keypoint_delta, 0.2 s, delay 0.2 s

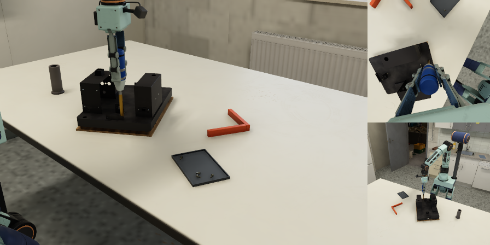R -181 329 1044, 0 100 0, -18 0 -98, 36. Base. Camera 514, 0 42 91, 100 0 0

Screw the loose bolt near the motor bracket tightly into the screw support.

R500492500494500466506499534 B500500500
